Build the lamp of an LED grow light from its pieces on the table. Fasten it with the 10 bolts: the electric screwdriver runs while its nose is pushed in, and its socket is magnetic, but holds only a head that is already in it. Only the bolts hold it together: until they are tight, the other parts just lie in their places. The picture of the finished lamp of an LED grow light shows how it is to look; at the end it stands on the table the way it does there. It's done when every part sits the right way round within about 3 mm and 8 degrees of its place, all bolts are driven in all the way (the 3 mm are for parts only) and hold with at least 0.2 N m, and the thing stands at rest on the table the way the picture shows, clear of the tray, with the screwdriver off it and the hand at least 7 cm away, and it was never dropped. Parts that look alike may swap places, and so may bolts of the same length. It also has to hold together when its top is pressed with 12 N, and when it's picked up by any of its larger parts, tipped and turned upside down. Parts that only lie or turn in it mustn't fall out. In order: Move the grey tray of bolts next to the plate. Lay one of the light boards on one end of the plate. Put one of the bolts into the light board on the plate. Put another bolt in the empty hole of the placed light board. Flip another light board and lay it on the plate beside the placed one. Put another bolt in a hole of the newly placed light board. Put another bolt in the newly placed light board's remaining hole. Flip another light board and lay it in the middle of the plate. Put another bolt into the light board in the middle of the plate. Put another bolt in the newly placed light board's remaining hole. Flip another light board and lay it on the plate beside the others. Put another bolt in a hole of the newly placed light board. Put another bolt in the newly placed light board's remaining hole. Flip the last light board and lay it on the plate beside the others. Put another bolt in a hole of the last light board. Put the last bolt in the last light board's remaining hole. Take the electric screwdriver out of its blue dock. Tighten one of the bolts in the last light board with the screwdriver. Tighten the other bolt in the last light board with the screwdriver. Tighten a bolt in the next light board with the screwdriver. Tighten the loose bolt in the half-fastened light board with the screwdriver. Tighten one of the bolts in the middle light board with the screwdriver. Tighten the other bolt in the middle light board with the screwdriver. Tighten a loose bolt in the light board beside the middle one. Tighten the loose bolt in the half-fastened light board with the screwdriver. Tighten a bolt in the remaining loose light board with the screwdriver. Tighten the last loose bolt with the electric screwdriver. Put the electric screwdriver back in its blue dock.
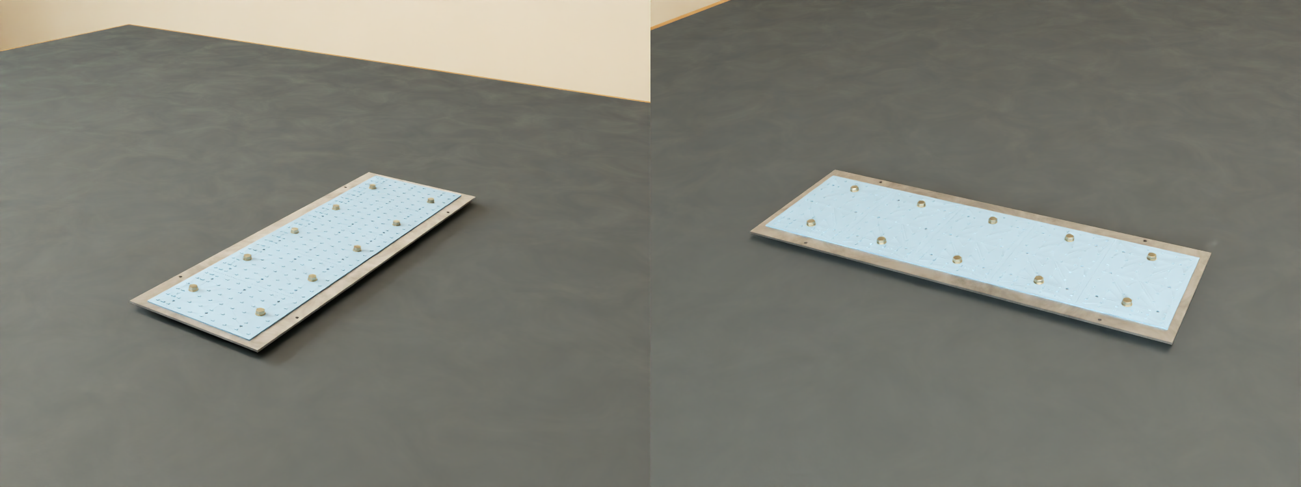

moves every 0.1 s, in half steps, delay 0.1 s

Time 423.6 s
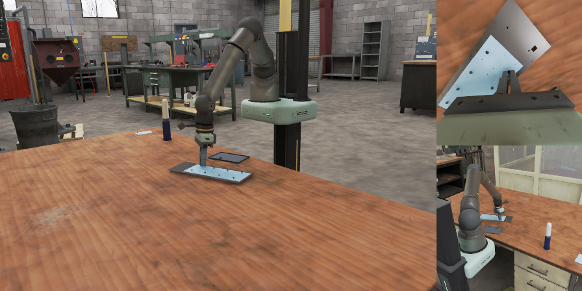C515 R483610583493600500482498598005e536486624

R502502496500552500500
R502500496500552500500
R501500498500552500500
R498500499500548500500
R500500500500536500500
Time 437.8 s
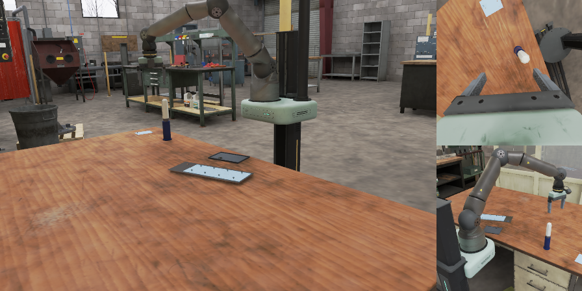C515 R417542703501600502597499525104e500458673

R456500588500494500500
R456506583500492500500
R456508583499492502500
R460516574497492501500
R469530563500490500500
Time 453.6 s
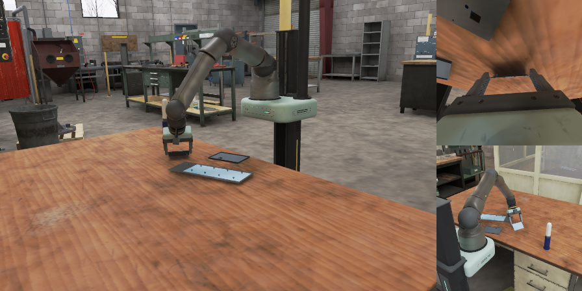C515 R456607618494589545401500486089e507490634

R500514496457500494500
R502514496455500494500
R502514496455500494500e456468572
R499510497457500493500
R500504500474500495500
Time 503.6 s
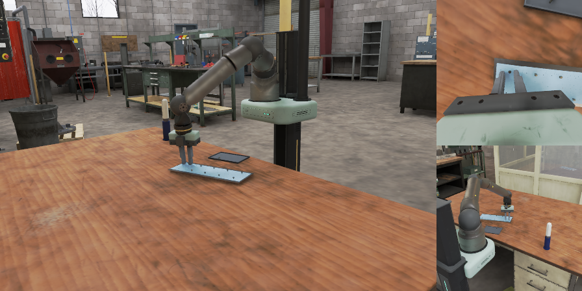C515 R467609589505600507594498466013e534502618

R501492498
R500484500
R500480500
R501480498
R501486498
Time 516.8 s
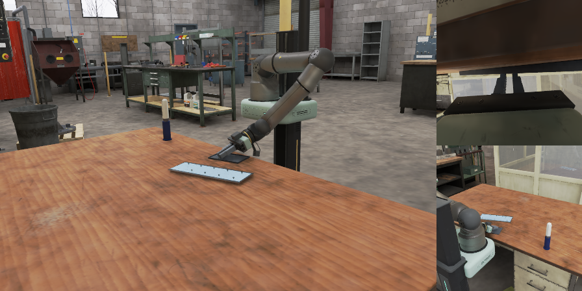C515 R498609611417540460544501410013e605516625

hold
hold
hold
hold
hold
hold
hold
hold
hold
hold
R499500502
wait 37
R502500501500500500497
hold
R500500500500500500497
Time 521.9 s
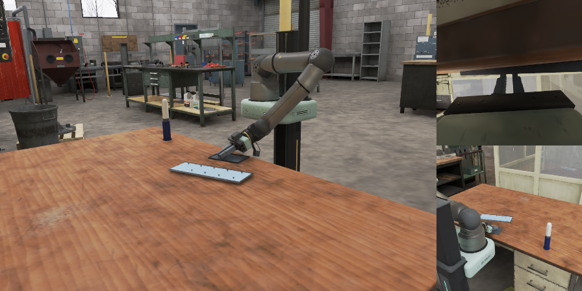C515 R498608611417540460544501410009e605516625

hold
hold
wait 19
R500498500
R500496500
R500488500
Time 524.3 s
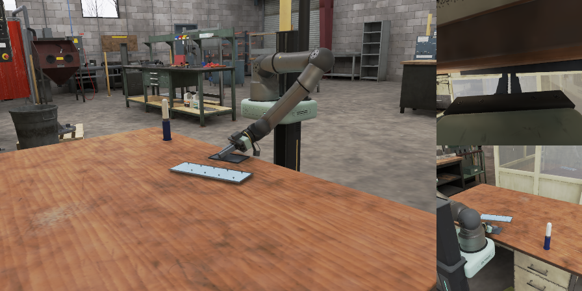C515 R498608611417540460544501410005e605516625

R500478500
R499466502e503468508
R499454502
R501456503
R500466500
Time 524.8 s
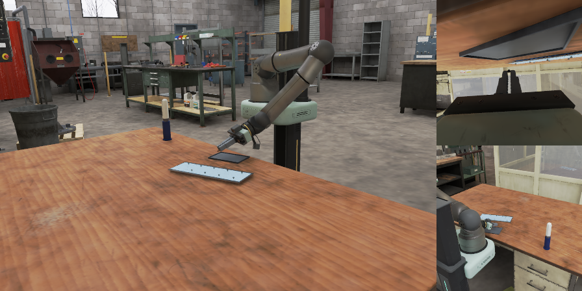C515 R498598612417540460544501410005e605506628

R501482498
R500494500
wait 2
R500500500
hold
R500490500e505494504
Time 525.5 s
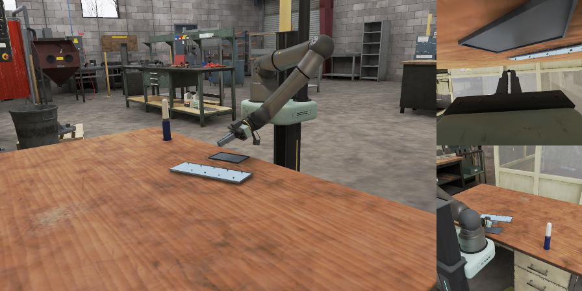C515 R498596612417540460544501410005e605503628

R501474498
R503452499
R502432501e505432528
R502430501
R498446499
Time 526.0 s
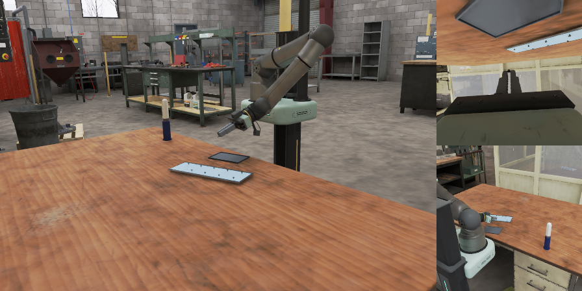C515 R498582612417540460544501410005e606489634

R496466498
hold
R498496499
hold
R500500500
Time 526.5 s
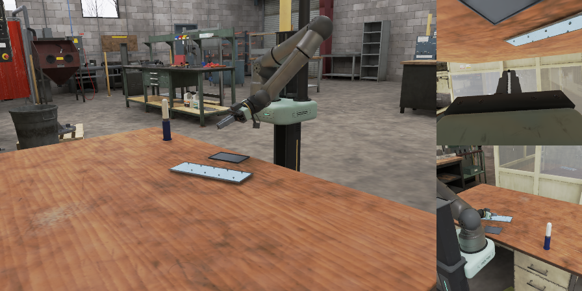C515 R498578611417540460544501410005e606485636

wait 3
R500496500
R503488499e476466505
R503480499501500498500e453440508
R500472500e444430513
R500466500e442430519
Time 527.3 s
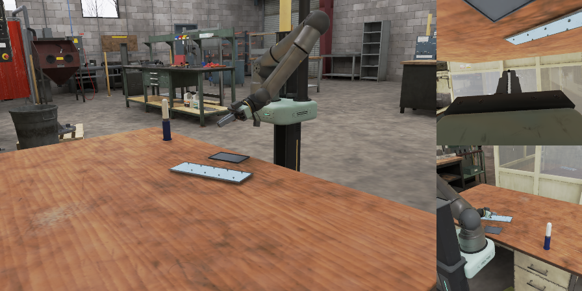C515 R498574611417540461544501410005e598474638

R497466501e447438523
R497474501499500502500e459454519
R498484499
R500494500
R500498500
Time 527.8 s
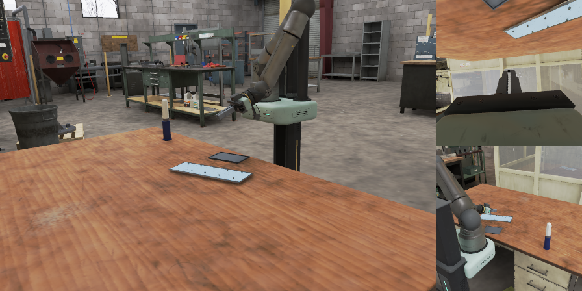C515 R498567611417540460544501410005e589464642

hold
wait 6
R498500499500500500504
R492502494501504498500
R482506486502508496500
R468512478503514493500
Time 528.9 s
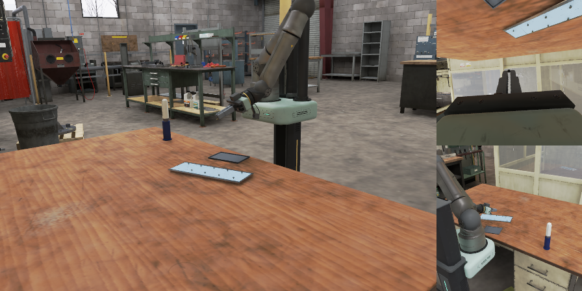C515 R496568610417540462542501409005e588464641

R454518470503520488500
R444526463505522483500
R441530460507522479500e480534465
R452528464505516478500
R466524472505510478500
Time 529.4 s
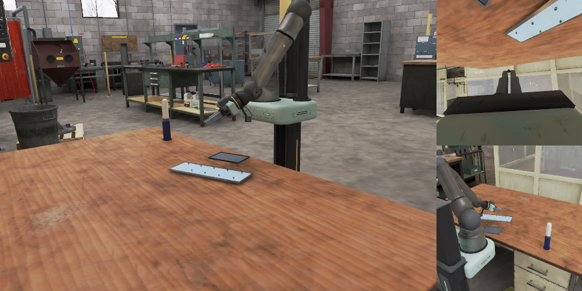C515 R483574601418554480524501403005e582471633

R470522478504508480500
R472522475502508479500e443496486
R469526476504508476500
R464526478504508469500
R465526474503506467500e336462532
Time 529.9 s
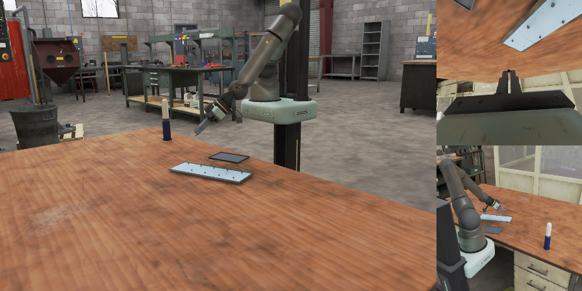C515 R474582595430571490515501401005e558467632

R468526473504506465500e349484533
R471528472504506460500e354502535
R471530472503506458500
R471536472503506453500e361540536
R468540469502506444500
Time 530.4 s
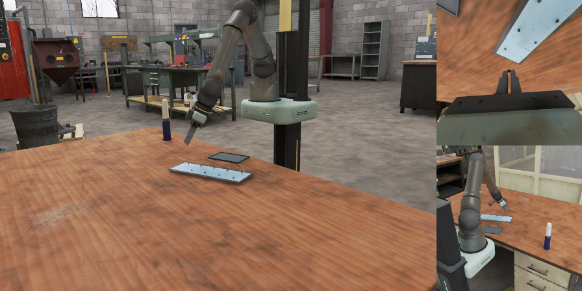C515 R465590587460592497508500400005e518470641

R472542468501504442500
R475538472501504446500
R484536476501504457500
R488538482500504470500
R493536491500502485500
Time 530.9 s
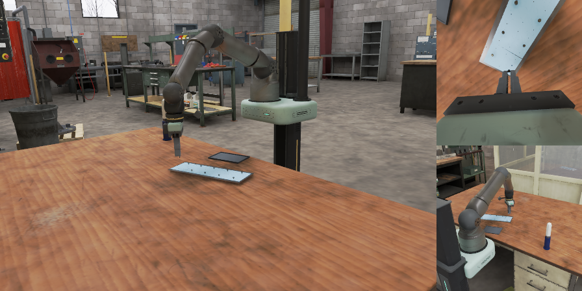C515 R459600579506600499503499400005e491495647

R497530497500500496500
R501520498
R500514500
R502508501
hold
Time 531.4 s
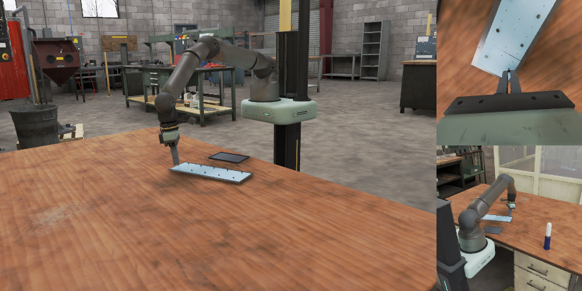C515 R458606578511599499503499400005e490500646

hold
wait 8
R500502500
R498504499
R498508499
R500508500
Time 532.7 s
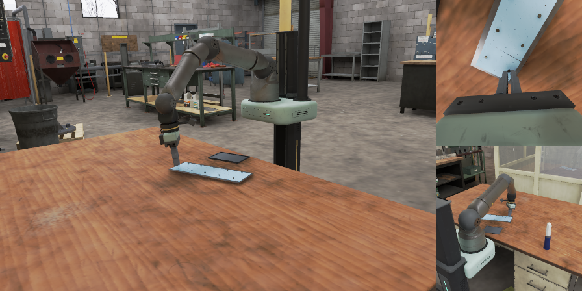C515 R458607578511599499503499400005e490500646

R501508498
hold
R500504500
R500504500
R500506500
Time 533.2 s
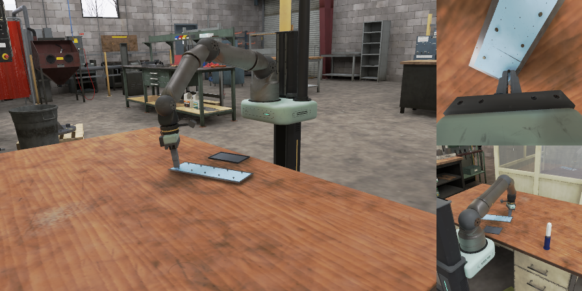C515 R458608578511599499503499400005e490501645

hold
R502506501
hold
hold
hold
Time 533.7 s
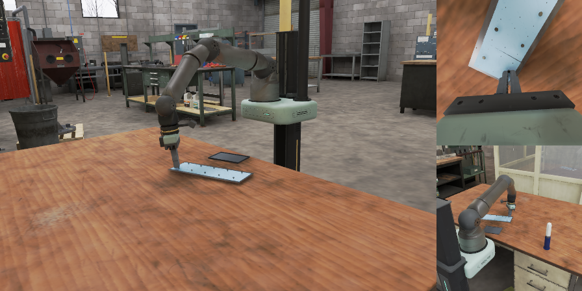C515 R458609578511599499503499400005e490501645

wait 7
R500504500
R499502502
hold
R497502501
hold
R501500498
R503500497
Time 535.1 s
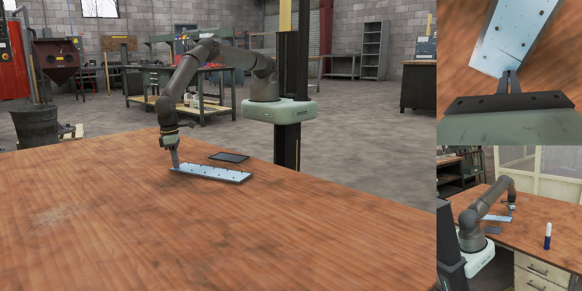C515 R458609578511599499503499400005e490502645

R504500500
hold
R499500502
hold
R499500502
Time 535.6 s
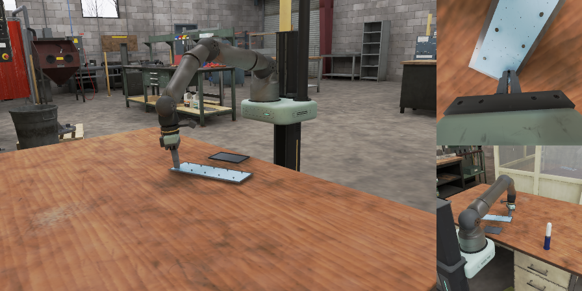C515 R459609578511599499503499400005e490501645

hold
R500502500
hold
hold
hold
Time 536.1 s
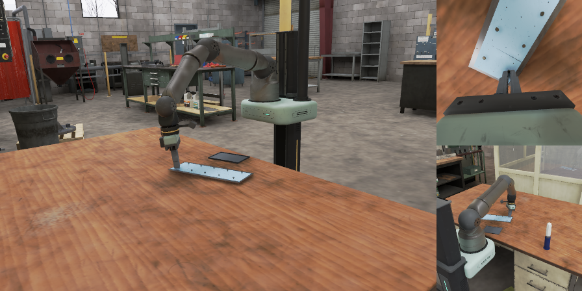C515 R459609578511599499503499400005e490502645

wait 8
R501502498
R499506497
R499506497500498500500
R499504497500488500500
R501504498500474500500
R502504496500460500500
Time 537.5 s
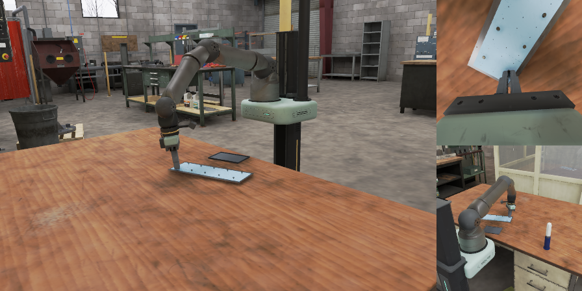C515 R459610578511599501513499401005e490504645

R500504496500448500500
R500504496499442502500
R500504496499442502500
R500504496499454502500
R499504497498470499500
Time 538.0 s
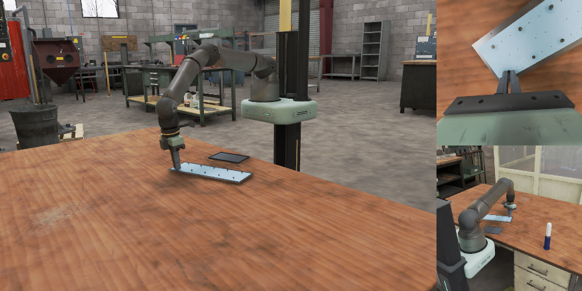C515 R459610577509599506559500419005e490507643

R499504497498494499500
R498504499499520502500
R497504501499540502500
R497504503498554499500
R497504503500558500500
